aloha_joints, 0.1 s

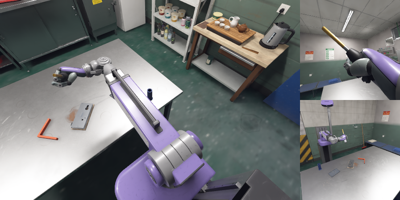R joints 3 90 34 95 -88 -50, 553 202 436, -32 87 -38, 55 50 67, 0, tips 36 65 102, 19 31 73, 6 28 74, -8 26 69, -20 27 70. Torso joints 685. Base. Head -38 55. Camera 13 125 894, 45 -35 -82, -61 -79 0
[0.046, 1.576, 0.034, 1.658, -1.531, -0.867, 0.00, 0.036, 0.065, 0.102, 0.019, 0.031, 0.073, 0.006, 0.028, 0.074, -0.008, 0.026, 0.069, -0.020, 0.027, 0.070, 0.685, 0.000, 0.000, 0.000, -0.662, 0.960]

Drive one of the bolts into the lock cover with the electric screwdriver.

[0.046, 1.579, 0.034, 1.652, -1.531, -0.866, 0.00, 0.035, 0.069, 0.099, 0.019, 0.030, 0.058, 0.006, 0.028, 0.073, -0.008, 0.029, 0.054, -0.018, 0.027, 0.047, 0.685, 0.000, -0.033, -0.001, -0.661, 0.960]
